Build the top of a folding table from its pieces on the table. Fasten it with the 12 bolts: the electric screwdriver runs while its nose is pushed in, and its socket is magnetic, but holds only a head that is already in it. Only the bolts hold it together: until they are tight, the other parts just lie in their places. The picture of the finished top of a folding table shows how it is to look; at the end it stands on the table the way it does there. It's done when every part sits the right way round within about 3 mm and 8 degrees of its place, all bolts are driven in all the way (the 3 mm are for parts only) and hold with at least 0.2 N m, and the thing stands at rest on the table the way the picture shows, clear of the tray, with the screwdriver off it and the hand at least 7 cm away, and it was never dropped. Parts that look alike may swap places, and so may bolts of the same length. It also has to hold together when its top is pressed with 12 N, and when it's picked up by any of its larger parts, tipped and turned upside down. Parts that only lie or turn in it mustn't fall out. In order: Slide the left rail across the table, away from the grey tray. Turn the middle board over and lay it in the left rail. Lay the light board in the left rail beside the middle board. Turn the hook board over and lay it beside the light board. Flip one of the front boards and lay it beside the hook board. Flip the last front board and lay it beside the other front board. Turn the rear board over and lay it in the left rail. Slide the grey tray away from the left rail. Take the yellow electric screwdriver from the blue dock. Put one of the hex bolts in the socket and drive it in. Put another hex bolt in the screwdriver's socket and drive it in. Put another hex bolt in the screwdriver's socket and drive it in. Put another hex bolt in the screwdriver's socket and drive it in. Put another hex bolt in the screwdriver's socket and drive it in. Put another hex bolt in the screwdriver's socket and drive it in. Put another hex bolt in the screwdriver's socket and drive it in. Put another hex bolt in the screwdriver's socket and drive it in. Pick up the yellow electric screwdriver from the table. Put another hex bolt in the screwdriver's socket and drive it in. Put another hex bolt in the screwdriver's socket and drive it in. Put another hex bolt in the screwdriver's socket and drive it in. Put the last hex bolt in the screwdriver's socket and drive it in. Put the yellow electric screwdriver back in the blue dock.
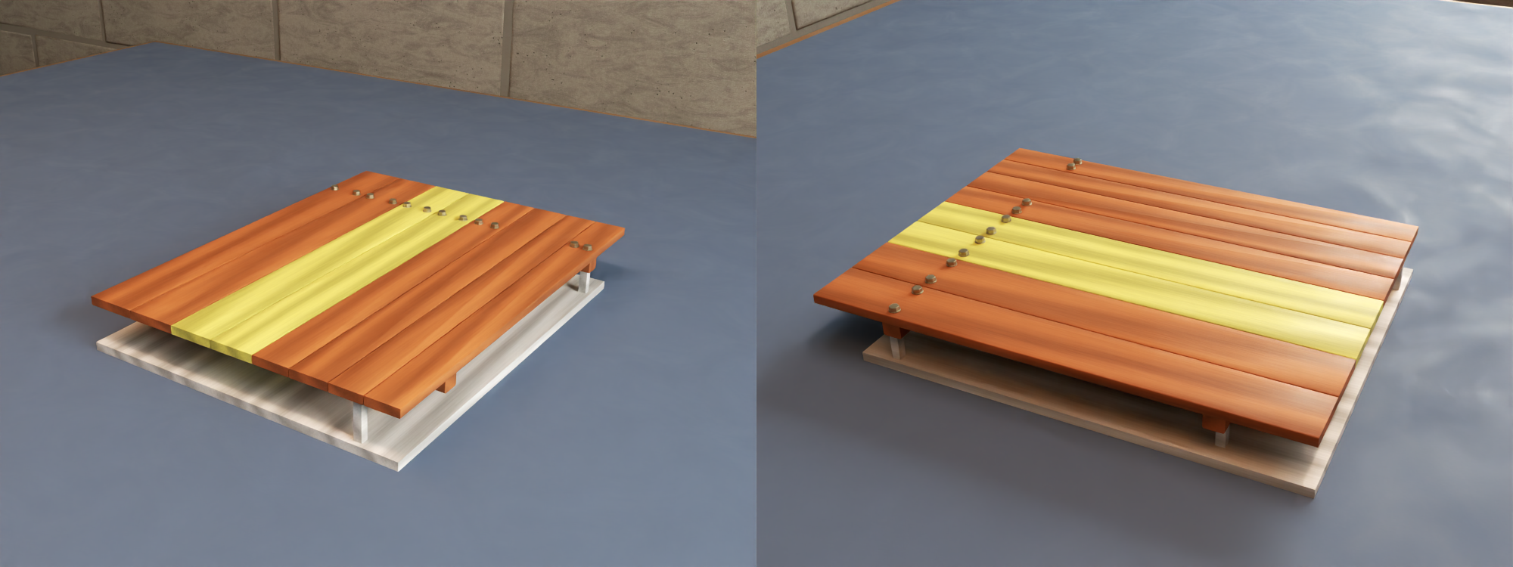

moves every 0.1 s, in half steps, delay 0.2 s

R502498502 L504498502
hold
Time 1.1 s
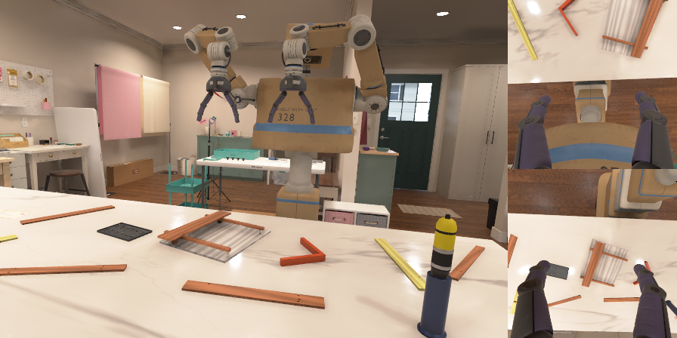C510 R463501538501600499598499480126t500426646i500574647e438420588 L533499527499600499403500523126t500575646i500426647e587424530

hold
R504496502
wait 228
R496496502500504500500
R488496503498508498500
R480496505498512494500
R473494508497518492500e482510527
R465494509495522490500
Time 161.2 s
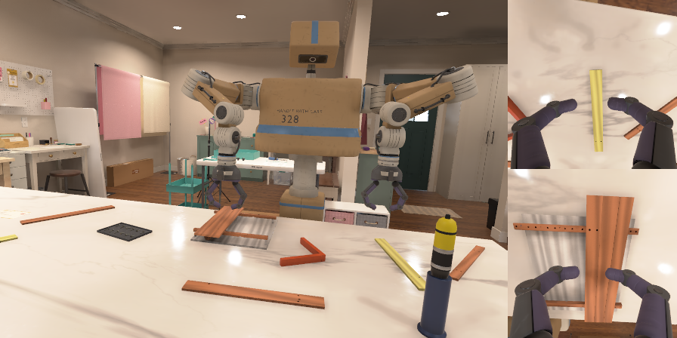C510 R480574496499600501401499517035t500474630i500526630e448473528 L602569486501600501600499495042t500529630i500471630e648470488

hold
hold
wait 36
L500498500500508500500
L500502496500518500500
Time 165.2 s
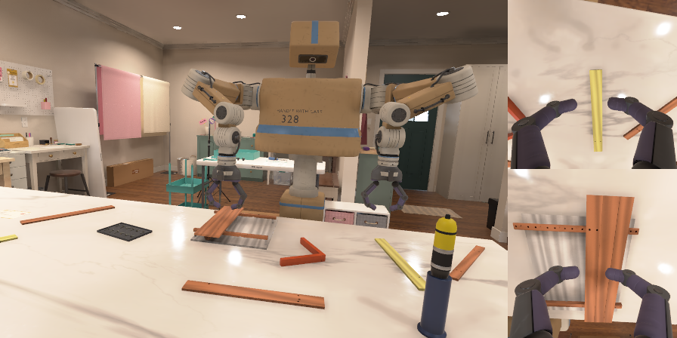C510 R480574496499600501401499517035t500474630i500526630e448474528 L602569486501600501600499495042t500529630i500471630e648470488

L501506490500538500500
L501512482500558500500
L500518474500578500500
L500520470500592500500e492520497
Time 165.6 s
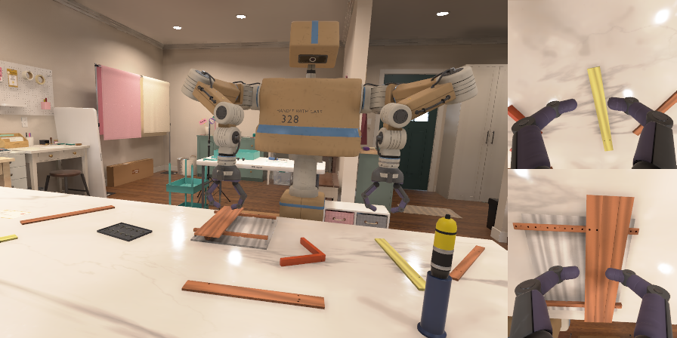C510 R480574496499600501401499517035t500474630i500526630e448474528 L601570485501600501598499480042t500529630i500471630e648470488

L499522466498602500500
L499520466498604500500
L499518464498606500500e485518493
L499522466500606500500
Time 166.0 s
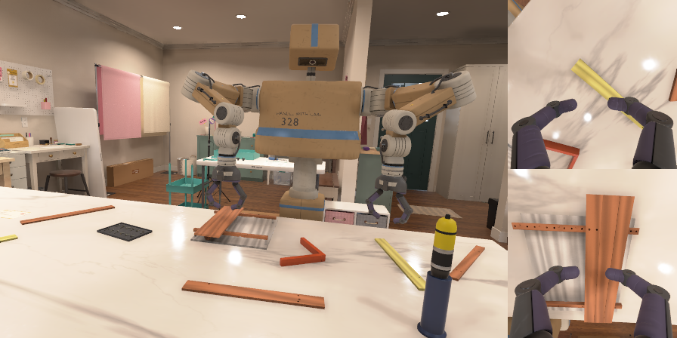C510 R480574496499600501401499517035t500474630i500526630e448475528 L600575480501600501566500425042t500529630i500471630e647474487

L501524466498604500500e486522495
Re502504498 L501524466498602500500
L499520466498602500500e484522495
L497520464498604502500
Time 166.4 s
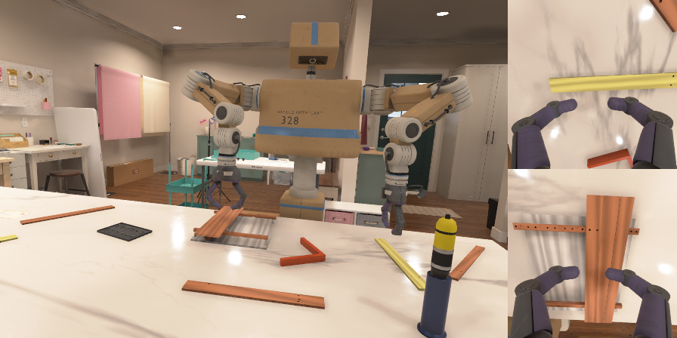C510 R480575496499600501401499517035t500474630i500526630e448474528 L602581473501600500485500401042t500529630i500471630e644477486

L502526470500604500500
L499518464498604500500e469514494
L500522468498600500500e476526498
L500524472498588500500
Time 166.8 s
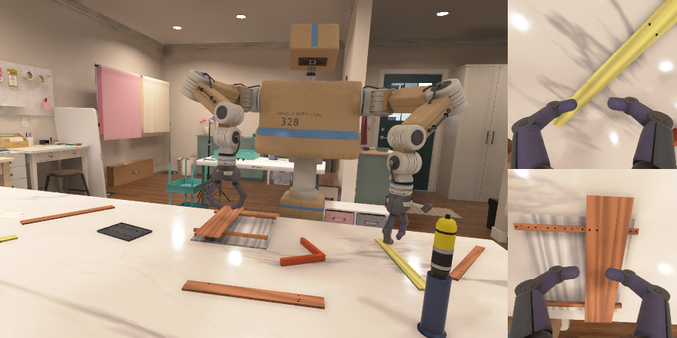C510 R480574496499600501401499517035t500474630i500526630e448474528 L603586466500600500420500439042t500529630i500471630e640480485

L500528478498572500500e476526498
L501524482498552500500
L501524492498532500500
L502520498498516500500e490524503
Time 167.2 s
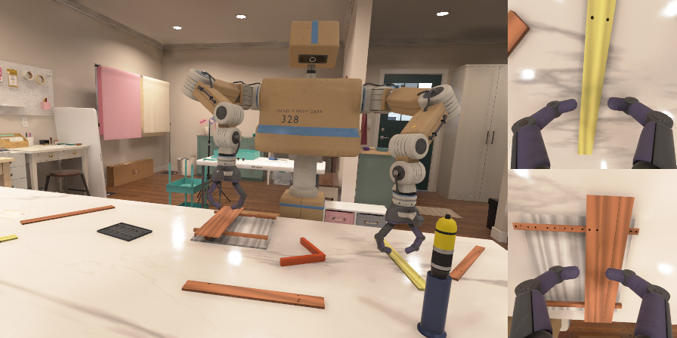C510 R480574496499600501401499517035t500474630i500526630e448473528 L605592460500600500400500495042t500529630i500471630e634485484

L500516502
L500510502
hold
hold
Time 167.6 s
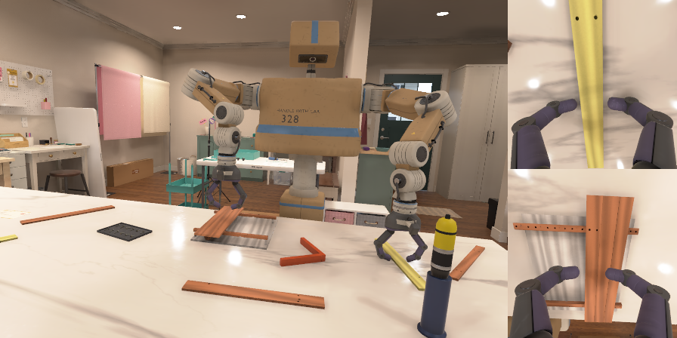C510 R480574496499600501401499517035t500474630i500526630e448473528 L606596458500600499400500506041t500529630i500471630e633489485

hold
Li500501501
R500498502
Lt500500501
hold
Lt500500501
Li500501501
Li500501502
hold
hold
L500502502
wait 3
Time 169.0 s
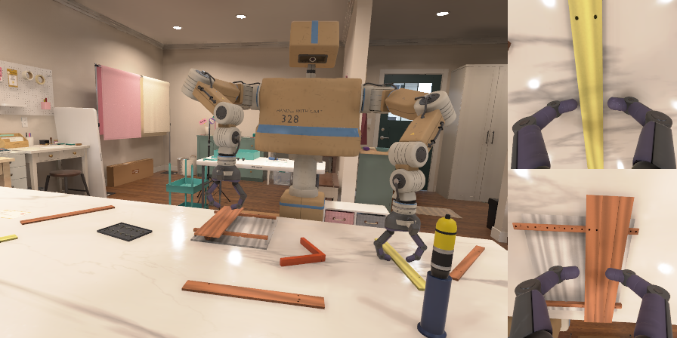C510 R480574496499600501401499517035t500474630i500526630e448473528 L606596458500600499400500506041t500529630i500472631e632490485

hold
Li500500501
Lt500501501
Lt500499501i500502501
Lt500495500i500505500
hold
Li500505500
Lt500497500i500505500
hold
Lt500503501i500504501
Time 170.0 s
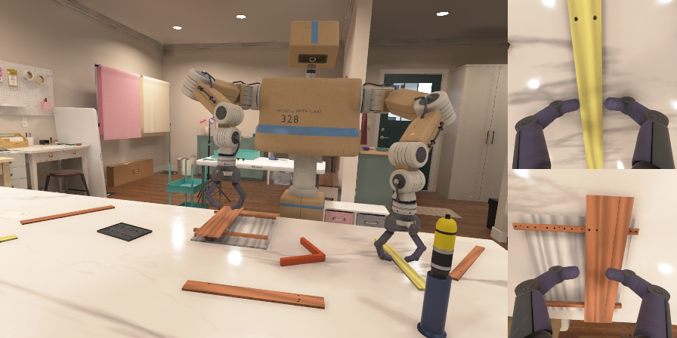C510 R479574496499600501401499517035t500474630i500526630e448473528 L605596458500600499400500506033t500525630i500475630e632490485

Lt500500499i500503499
Lt500494497i500511495
Lt500488495i500518491
Lt500487495i500518490
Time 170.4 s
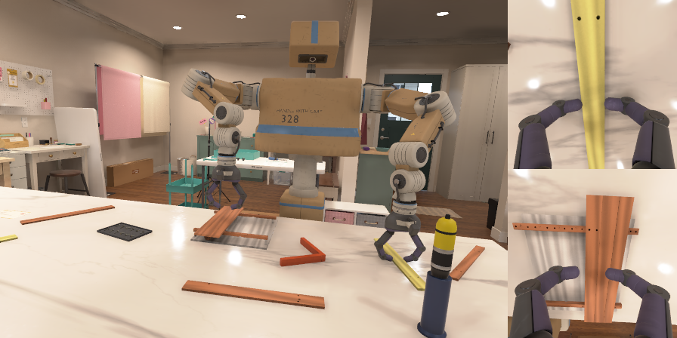C510 R480574496499600501401499517035t500474630i500526630e448473528 L606597458500600499400500506030t500525629i500479630e632490485

Lt500486495i500520491
Li500520490
hold
Li500521489
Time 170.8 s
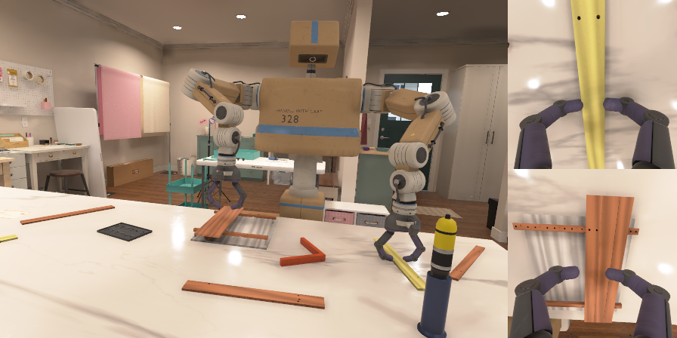C510 R480574496499600501401499517035t500474630i500526630e448473528 L605597458499600499400499506026t500523629i500480629e632490485

hold
L502496504
L502490504
L502476504
L500460504t500486493
L500446504
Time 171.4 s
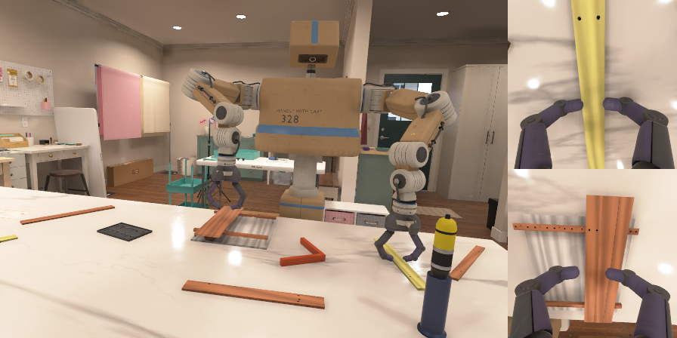C510 R480574496499600501401499517035t500474630i500526630e448473528 L606596458499600499400500506026t500523630i500480630e633489485

L500446502
L500456502
L500472502
hold
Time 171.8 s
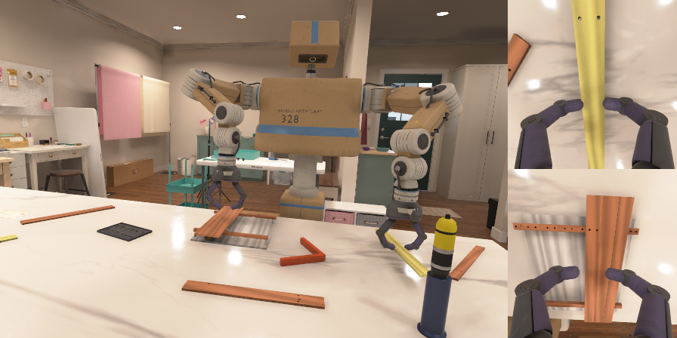C510 R480574496499600501401499517035t500474630i500526630e448473528 L606587459499600499400499506026t500522630i500480630e636483484

hold
hold
hold
hold
